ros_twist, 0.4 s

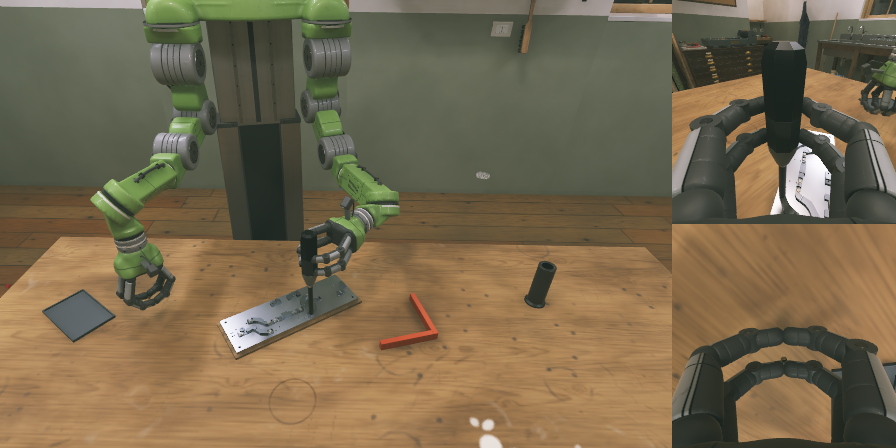R 513 -305 41, 8 5 -100, 56 -83 1, 0, tips 18 -6 130, 18 6 130, -18 6 130, -18 -7 130. L 608 48 174, 57 -82 -11, -82 -57 -1, 26, tips 19 20 146, 18 -22 146, -18 -21 145, -18 21 145. Base. Camera 1292 -64 717, -81 20 -55, 23 97 1

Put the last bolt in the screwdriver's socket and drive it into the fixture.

right_twist: {linear: {x: 0.006, y: 0.038, z: -0.048}, angular: {x: 0.00, y: -0.01, z: 0.39}}
right_gripper: {position: 0.000}
right_thumb: {thumb_x: 0.000, thumb_y: 0.000, thumb_z: 0.000}
right_index: {index_x: 0.000, index_y: 0.000, index_z: 0.000}
right_middle: {middle_x: 0.000, middle_y: 0.000, middle_z: 0.000}
right_ring: {ring_x: 0.000, ring_y: 0.000, ring_z: 0.000}
left_twist: {linear: {x: 0.000, y: 0.000, z: 0.000}, angular: {x: 0.00, y: 0.00, z: 0.00}}
left_gripper: {position: 0.012}
left_thumb: {thumb_x: 0.000, thumb_y: 0.000, thumb_z: 0.000}
left_index: {index_x: 0.000, index_y: 0.000, index_z: 0.000}
left_middle: {middle_x: 0.000, middle_y: 0.000, middle_z: 0.000}
left_ring: {ring_x: 0.000, ring_y: 0.000, ring_z: 0.000}
cmd_vel: {linear: {x: 0.000, y: 0.000}, angular: {z: 0.000}}
